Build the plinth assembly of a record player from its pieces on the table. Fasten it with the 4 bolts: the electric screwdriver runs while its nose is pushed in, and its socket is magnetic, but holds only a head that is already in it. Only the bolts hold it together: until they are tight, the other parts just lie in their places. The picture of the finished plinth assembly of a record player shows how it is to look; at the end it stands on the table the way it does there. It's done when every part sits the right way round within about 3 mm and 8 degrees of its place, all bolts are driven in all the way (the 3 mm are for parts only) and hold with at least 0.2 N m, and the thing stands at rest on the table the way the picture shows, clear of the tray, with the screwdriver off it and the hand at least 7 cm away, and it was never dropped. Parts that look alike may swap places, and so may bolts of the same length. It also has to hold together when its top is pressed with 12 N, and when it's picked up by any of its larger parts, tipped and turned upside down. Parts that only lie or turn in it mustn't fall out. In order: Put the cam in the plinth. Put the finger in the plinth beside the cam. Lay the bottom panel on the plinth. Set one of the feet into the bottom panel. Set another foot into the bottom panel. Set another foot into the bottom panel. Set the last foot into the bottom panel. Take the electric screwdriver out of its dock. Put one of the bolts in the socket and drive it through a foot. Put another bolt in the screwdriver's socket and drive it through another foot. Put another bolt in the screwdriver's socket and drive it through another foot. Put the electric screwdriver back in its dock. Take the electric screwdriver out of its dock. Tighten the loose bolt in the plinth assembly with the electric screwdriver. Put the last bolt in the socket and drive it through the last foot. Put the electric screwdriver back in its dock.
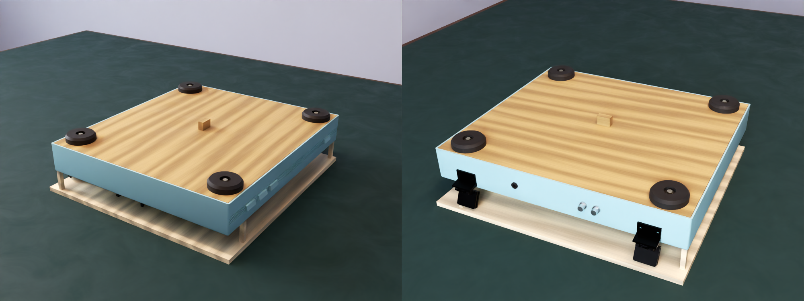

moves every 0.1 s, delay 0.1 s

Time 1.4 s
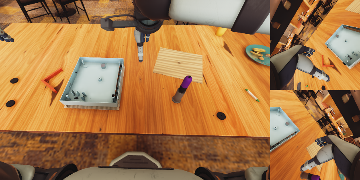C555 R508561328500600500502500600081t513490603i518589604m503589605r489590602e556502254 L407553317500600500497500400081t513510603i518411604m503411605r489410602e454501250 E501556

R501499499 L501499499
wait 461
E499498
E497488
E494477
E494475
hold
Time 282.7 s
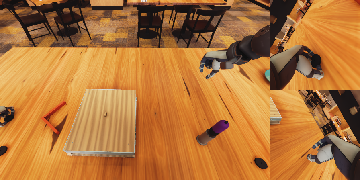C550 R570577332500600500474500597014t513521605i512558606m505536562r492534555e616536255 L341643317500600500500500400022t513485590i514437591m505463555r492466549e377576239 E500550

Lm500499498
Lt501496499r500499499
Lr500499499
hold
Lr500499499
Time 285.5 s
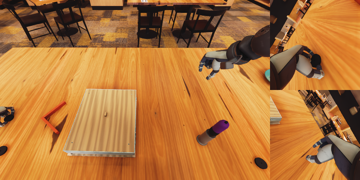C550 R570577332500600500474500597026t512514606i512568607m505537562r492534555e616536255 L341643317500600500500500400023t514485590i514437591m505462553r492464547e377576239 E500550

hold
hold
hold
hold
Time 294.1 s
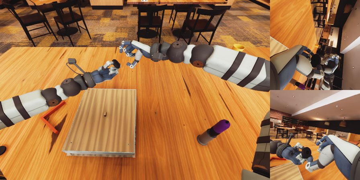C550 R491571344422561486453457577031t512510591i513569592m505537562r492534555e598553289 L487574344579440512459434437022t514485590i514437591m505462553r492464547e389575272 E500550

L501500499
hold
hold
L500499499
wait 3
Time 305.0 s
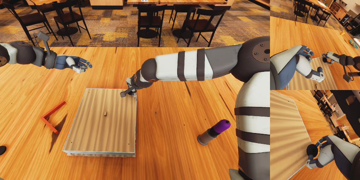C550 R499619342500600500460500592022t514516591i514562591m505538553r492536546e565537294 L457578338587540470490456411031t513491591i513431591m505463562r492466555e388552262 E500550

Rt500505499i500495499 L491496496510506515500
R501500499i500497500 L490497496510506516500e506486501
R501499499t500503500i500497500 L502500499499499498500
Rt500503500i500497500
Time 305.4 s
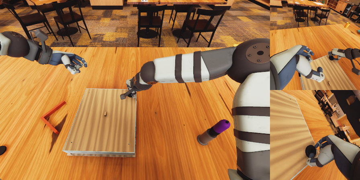C550 R499621342500600500459500591013t514521590i515556590m505538553r492536546e564538295 L453578337574560471490466406031t513491591i513431591m505463562r492466555e390546262 E500550

Rt500503500i500497500
Rt500503499i500497500
Rt500503499i500497500 L502498498
Rt501503499i501497500
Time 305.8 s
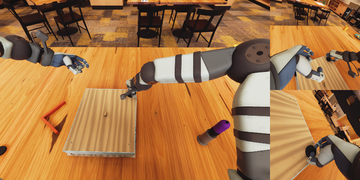C550 R499621342500600500459500591008t514525589i515552590m505538553r492536546e564538295 L455578337580552470490462408031t513491591i513431591m505463562r492466555e389549262 E500550

Rt501503500i501497500
Ri500497500
Rt500503500i500497500
hold
Rt500503499i500497499
Rt500503499
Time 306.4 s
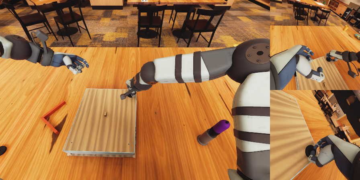C550 R499621342500600500459500591001t515529589i516547590m505538553r492536546e564538295 L455578337580552470490462408031t513491591i513431591m505463562r492466555e389549262 E500550

Ri500498500
Rt500502500i500498500
Rt500502500i500498500
Rt500502500i500498500
Rt500502500i500498500
Rt500502500i500498500
Rt500502500i500497499
Rt500502500
Rt500503499
hold
Ri501497499
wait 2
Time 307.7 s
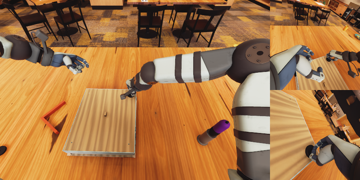C550 R499621342500600500459500591000t515534589i516543590m505538553r492536546e564538295 L455578337580552470490462408031t513491591i513431591m505463562r492466555e389549262 E500550

hold
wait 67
L500499499501501502500
L499499498502502504500
R501498499 L497498498504503507500
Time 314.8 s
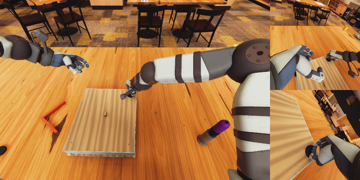C550 R499621342500600500459500591000t515534589i517543591m505538553r492536546e564538295 L455578337580553470490462408031t513491591i513431591m505463562r492466555e389548262 E500550

R501497499 L494497497506504510500
R501497499 L492496496508504513500
R501497499 L492496496509505514500
R501496499 L493496496509506514500
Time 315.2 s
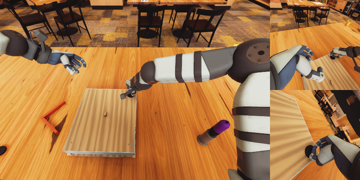C550 R499621342500600500459500591000t515534589i517543591m505538553r492536546e564538295 L452578336570565471490469406031t513491591i513431591m505463562r492466555e390544261 E500550

R501496499 L492497495508506515500
R500496499t500499501i499501500m500500501r500499501 L492497495508505515500
R500496499t499489503i499512502m500499505r500499504 L492497495509505515500
R500496498t498479503i498523502m500499507r500498508 L492497495509506514500e507487493
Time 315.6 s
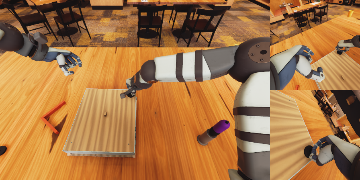C550 R499619342500600500459500591000t514534589i517543591m505538553r492536547e564537294 L447577335552582475488478403031t513491591i513431591m505463562r492466555e393539259 E500550

R501496498t498479502i497524500m500501506r500499506 L493497495509506514500
R501496498i497516499m500500505r500499505 L493496496509505515500
R501496498t499492499m500500504 L493497496508505515500
L492498496508505515500
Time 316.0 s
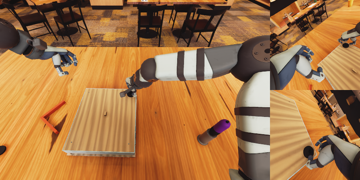C550 R499617342500600500459500591027t512513592i514567592m505538560r492534554e564536294 L443576334532593484484488402031t513491591i513431591m505463562r492466555e395533256 E500550

R501498498 L493498495509506514500e501496496
R501498498t501499499 L493497495508505513500e498501498
R501498498 L494497495507504512500e497503500
R501498498 L495498496506504510500
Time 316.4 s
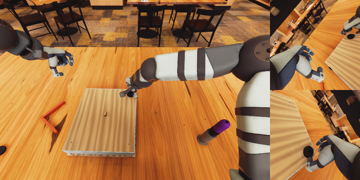C550 R499617341500600500459500591031t512509591i513569591m505537563r492534555e564536294 L439576333511599494478496403031t513491591i513431591m505463562r492466555e395532253 E500550

L497499497504503507500e498503501
L499499498502501504500
hold
hold
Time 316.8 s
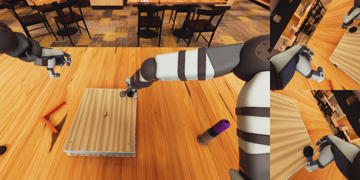C550 R499617341500600500459500591031t513509591i513569591m505537563r492534555e565535294 L436576332500600500474500403031t513491591i513431591m505463562r492466555e394533253 E500550

hold
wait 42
R501501499
R501505499501500500500
R500509499
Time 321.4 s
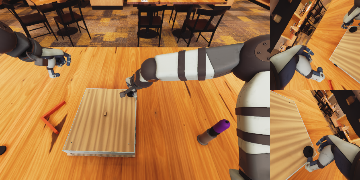C550 R499617341500600500459500591031t513509591i513569591m505537563r492534555e565535294 L436576332500600500474500403031t513491591i513431591m505463562r492466555e394533253 E500550

R500512500
R500513500
R501511500
R502509500
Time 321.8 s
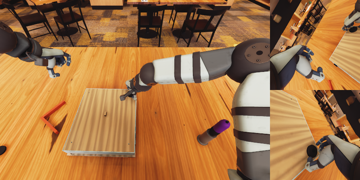C550 R498622341500600500459500591031t513509591i513569591m505537563r492534555e564538295 L436576332500600500474500403031t513491591i513431591m505463562r492466555e394533253 E500550

hold
R501502499
Rt500502500i500498500
Rt501506500i501494500
Rt500505500i500495500
